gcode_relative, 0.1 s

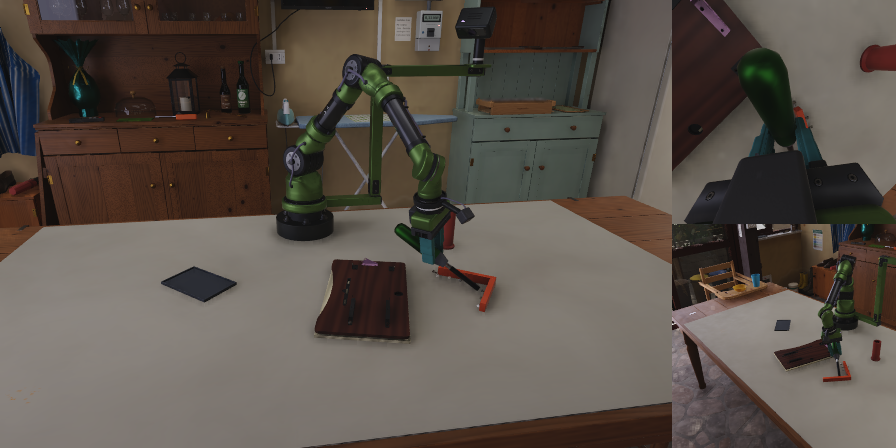R 358 264 70, -17 18 -97, -68 69 24, 32. Camera 1257 -93 507, -92 14 -36, 15 99 0

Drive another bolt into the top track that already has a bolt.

G91 G1 X0.0 Y0.0 Z-0.1 A1.7 B2.5 C-1.8 S22.5
